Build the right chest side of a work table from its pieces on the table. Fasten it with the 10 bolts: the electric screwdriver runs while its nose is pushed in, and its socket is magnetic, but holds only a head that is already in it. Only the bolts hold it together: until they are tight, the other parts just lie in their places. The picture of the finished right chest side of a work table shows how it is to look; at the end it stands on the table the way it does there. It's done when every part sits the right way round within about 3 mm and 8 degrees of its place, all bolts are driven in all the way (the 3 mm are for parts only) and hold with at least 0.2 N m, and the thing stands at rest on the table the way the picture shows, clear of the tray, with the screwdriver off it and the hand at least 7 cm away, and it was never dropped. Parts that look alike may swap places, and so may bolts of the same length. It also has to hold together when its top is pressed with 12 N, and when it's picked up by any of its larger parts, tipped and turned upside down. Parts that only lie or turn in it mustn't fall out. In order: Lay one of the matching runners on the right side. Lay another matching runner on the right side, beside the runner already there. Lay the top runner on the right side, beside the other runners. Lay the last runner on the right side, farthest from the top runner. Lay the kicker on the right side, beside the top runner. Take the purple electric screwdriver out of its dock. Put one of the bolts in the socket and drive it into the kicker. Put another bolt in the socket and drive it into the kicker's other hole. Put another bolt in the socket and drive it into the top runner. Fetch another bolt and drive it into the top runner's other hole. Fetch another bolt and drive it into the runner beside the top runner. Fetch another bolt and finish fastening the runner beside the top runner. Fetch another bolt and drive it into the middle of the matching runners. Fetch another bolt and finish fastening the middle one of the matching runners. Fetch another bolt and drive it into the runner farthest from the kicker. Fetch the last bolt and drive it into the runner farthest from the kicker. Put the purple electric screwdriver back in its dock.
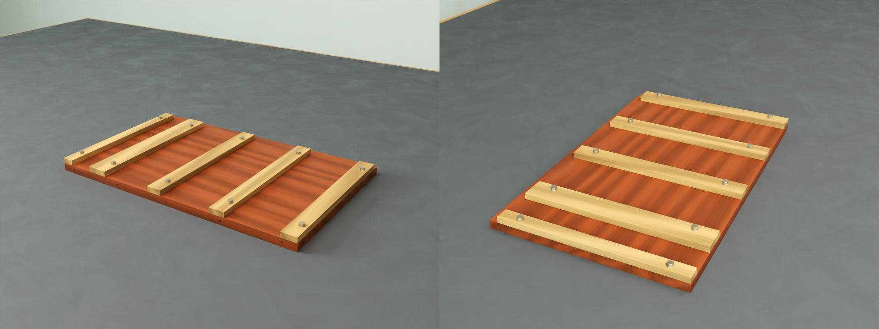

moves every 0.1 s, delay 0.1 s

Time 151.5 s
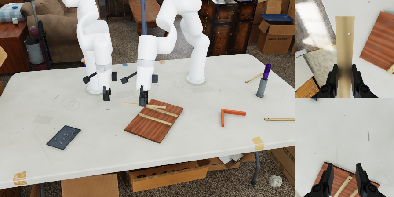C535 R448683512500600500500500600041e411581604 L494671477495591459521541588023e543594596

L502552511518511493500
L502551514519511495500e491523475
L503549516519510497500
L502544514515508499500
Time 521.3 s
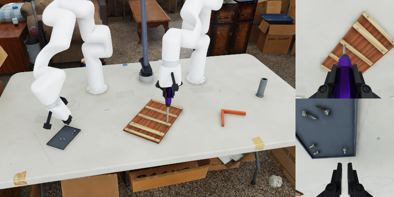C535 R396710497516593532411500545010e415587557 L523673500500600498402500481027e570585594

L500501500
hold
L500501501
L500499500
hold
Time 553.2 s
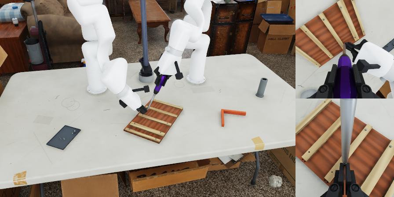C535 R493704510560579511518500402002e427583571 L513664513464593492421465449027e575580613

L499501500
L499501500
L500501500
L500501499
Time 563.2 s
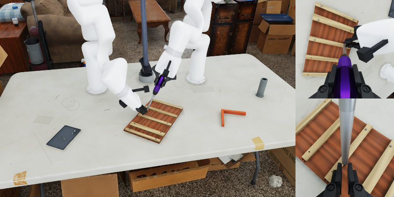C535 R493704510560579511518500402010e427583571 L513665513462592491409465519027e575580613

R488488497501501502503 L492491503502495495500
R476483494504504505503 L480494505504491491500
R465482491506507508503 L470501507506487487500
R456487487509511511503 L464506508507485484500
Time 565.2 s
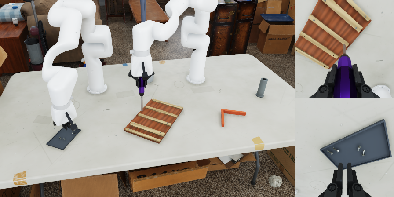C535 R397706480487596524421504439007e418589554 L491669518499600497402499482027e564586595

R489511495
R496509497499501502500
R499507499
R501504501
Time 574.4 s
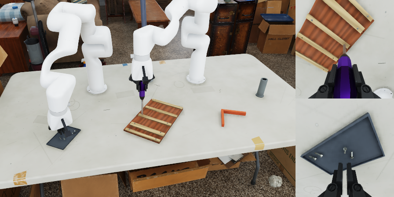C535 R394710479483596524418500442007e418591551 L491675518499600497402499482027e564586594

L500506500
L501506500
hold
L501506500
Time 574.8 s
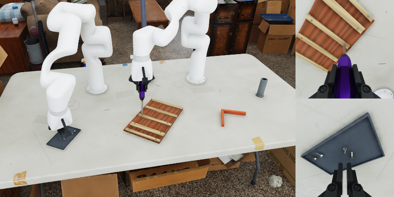C535 R394710479483596524418500442007e418591551 L491676518500600497402499482027e564587593

L500506500500499500500
hold
L501505501500500500500
hold
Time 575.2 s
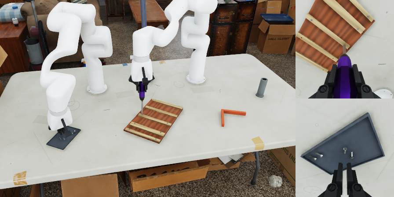C535 R394710479483596524418500442007e418591551 L491676518500600497402500481027e563587593

hold
hold
hold
L501506501
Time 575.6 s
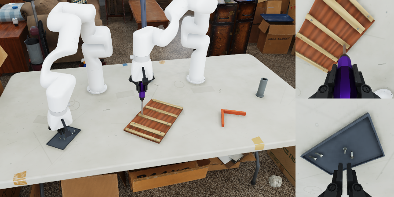C535 R394710479483596524418500442007e418591551 L491676518500600497402499481027e564587593

hold
hold
hold
L501506501
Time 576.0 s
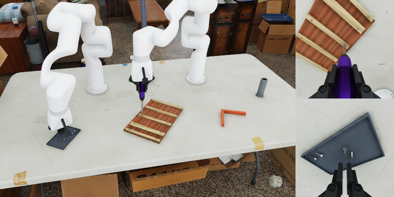C535 R394710479483596524418500442007e418591551 L491676518500600497402499481027e564587593

hold
hold
hold
L501506501
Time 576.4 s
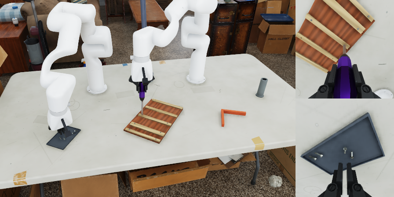C535 R394710479483596524418500442007e418591551 L491676518500600497402499481027e563587593

hold
hold
hold
hold
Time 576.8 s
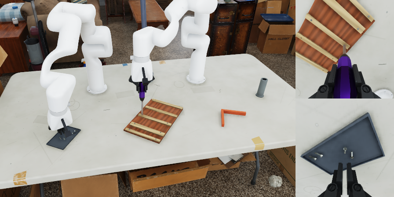C535 R394710479483596524418500442007e418591551 L491676518500600497402499481027e563587593

L501506501
hold
hold
hold
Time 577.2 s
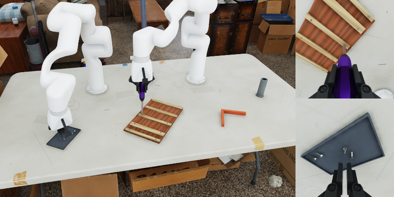C535 R394710479483596524418500442007e418591551 L491676518500600497402499481027e563587593

L501506501
hold
hold
hold
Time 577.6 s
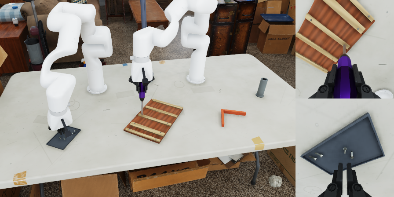C535 R394710479483596524418500442007e418591551 L491677518500600497402499481027e563587593

L501506501
hold
hold
hold
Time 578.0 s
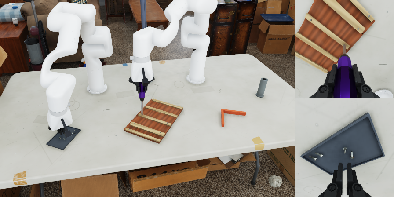C535 R394710479483596524418500442007e418591551 L491677518500600497402499481027e563587593

hold
L501506501
hold
hold
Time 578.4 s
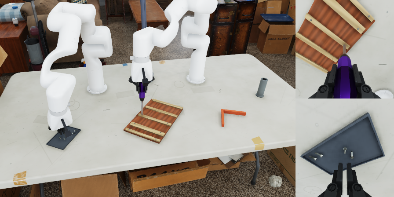C535 R394710479483596524418500442007e418591551 L491677518500600497402499481027e563587593

L501506501
hold
hold
hold
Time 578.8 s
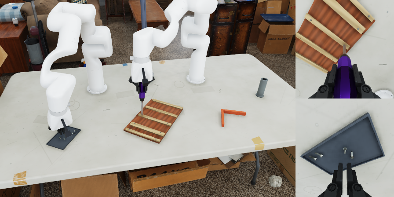C535 R394710479483596524418500442007e418591551 L491677518500600497402499481027e563587593

hold
hold
L501506501
hold
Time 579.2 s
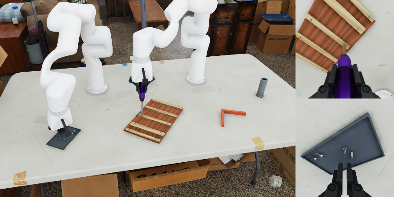C535 R394710479483596524418500442007e418591551 L491677518500600497402499480027e563587593

hold
hold
hold
hold
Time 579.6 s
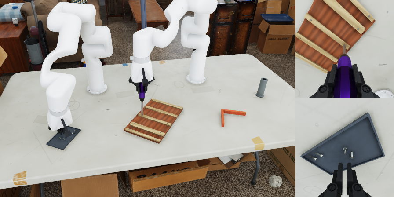C535 R394710479483596524418500442007e418591551 L491677518500600497402499481027e563587592

hold
hold
hold
hold
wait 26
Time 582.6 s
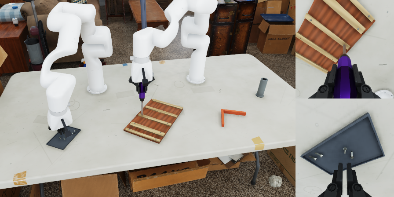C535 R394710479483596524418500442007e418591551 L491677518500600497402499481027e563587592

hold
hold
hold
hold
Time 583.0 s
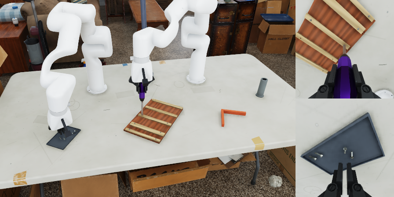C535 R394710479483596524418500442007e418591551 L491677518500600497402499481027e563587592

hold
hold
hold
hold
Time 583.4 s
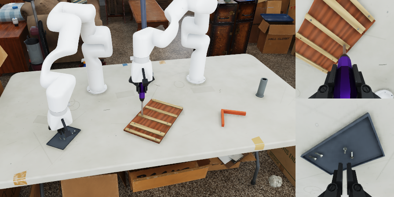C535 R394710479483596524418500442007e418591551 L491677518500600497402499481027e563587592

hold
hold
hold
R500501500
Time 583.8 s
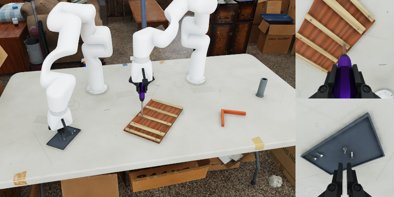C535 R394710479483596524418500442007e418591551 L491677518500600497402499481027e563587592

R501502499500501500500
R502504498
R503506496500501500500
R503507496500501500500
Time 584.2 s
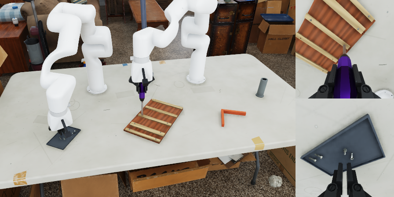C535 R394711478483596524418500443007e418592550 L491677518500600497402499481027e563587592

R502506497500501500500
R502505498500501500500
R501505499
R501505499
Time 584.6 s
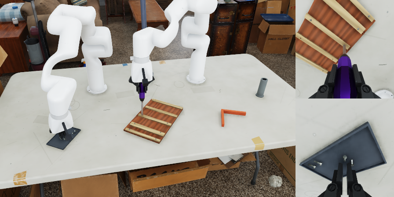C535 R395714477484596524417500444007e419594547 L491677518500600497402499481027e563587592

R500504500
R500504500
R500503500
R500503500
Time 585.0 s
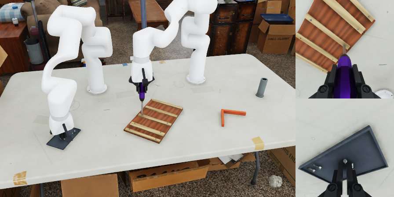C535 R395716477484596524417500444007e419594547 L491677518500600497402499481027e563587592

hold
R500503500500500500493
hold
hold
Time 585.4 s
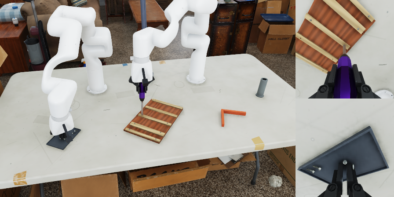C535 R396716477484596524417500444004e419594546 L491677518500600497402499481027e563587592

hold
hold
hold
hold
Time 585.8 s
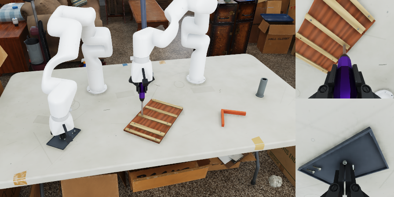C535 R396716477484596524417500444002e419594546 L491677518500600497402499481027e563587592

hold
hold
hold
hold
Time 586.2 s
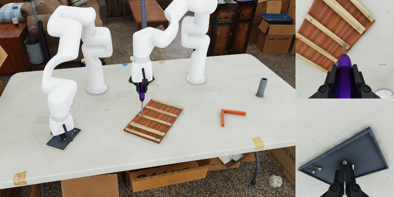C535 R396716477484596524417500444002e419594546 L491677518500600497402499481027e563587592

hold
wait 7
R500501501 L501505501
R500495501 L501501500
R503487502500499498500 L501497500500500501500
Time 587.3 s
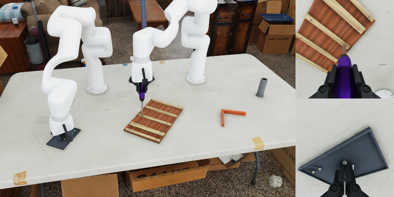C535 R396716477484596524417500444002e419594546 L491677518500600497402499481027e563587592

R513478504500495494500 L505498501499500504500
R525475509501491490500 L510499502499500507500
R538480514500487487500 L514500502498500509500
R547485518499485483500 L516500503498500511500
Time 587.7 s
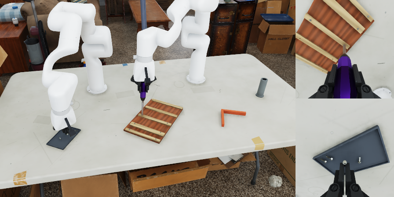C535 R403707479492597523423508436002e418588556 L494676518492600497402491481027e568584598

R551489518499484482500 L518501504497500512500
R551491519498484482500 L520503504497500513500
R553493519497484481500 L522504504497500514500
R552495519496484481500 L520503503498499511500
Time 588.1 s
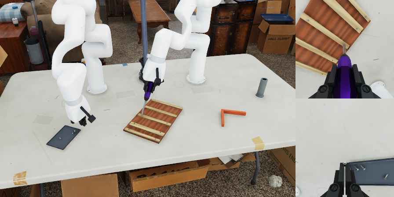C535 R423703486509597521442522421002e418585563 L501678519474596493405473482027e572581606

R552495519495484481500 L513494502499498506500
R551495519494484482500 L506483500501496501500
R553495520493484482500 L505472497503491500500
R553495520491485482500 L508468496506487500500
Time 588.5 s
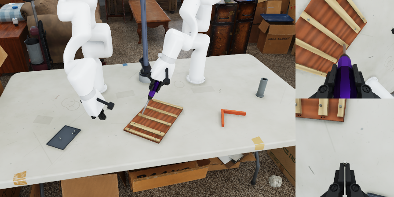C535 R445701494530594518470527409002e420582570 L507675520463592490410462480027e574580613

R554495520491485482500 L514464491506485501500
R553496519490486483500 L517468490506486501500
R554499519489486483500 L517475489505488501500
R550503518489487483500 L512483491504492501500
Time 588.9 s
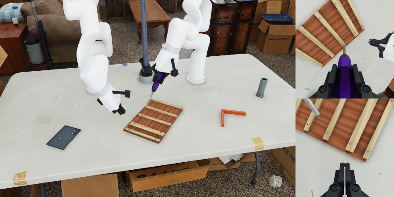C535 R469698503549586515498518402002e422581575 L512662517464593490417464458027e575580617

R542507515491490486500 L508494494503495501500
R534511511492493490500 L504500495502496501500
R525512507495496494500 L499504498
R516511504498498497500 L499502499
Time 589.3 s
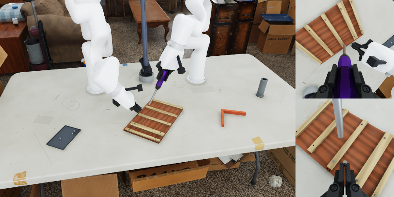C535 R487701509563576512516503401002e424582573 L516658514464593491422465449027e576580616

R509508501 L499501500
R506506502
hold
hold
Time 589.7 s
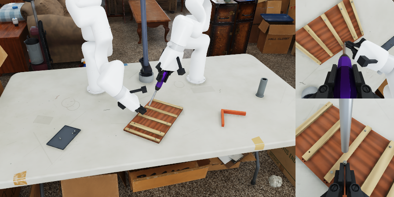C535 R492705510565575512518500402002e426583569 L515659514464593491422465449027e576580616

hold
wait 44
L500501500
L499502500
L498504500
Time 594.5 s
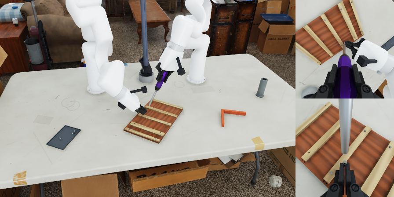C535 R493705510565575512518500402002e426583569 L515659514464593491422465449027e576580616

L497503500
L498504500
L498504499
L498505500
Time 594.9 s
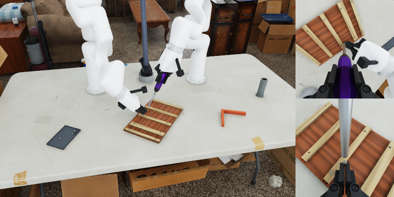C535 R493705510565575512518500402002e426583569 L514661514464593491422465449027e575580615

L498504500
L498504500
L498503499
L498502499
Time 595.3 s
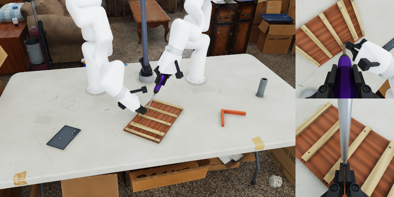C535 R493705510565575512518500402002e426583569 L513663513464593491422465449027e575580613

L499501499
L500501500
L500501500
L500501500
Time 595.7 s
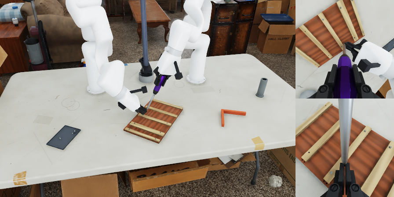C535 R493705510565575512518500402002e426583569 L513664513464593491422465449027e575580613

L499500500
L499501500
hold
L500501500
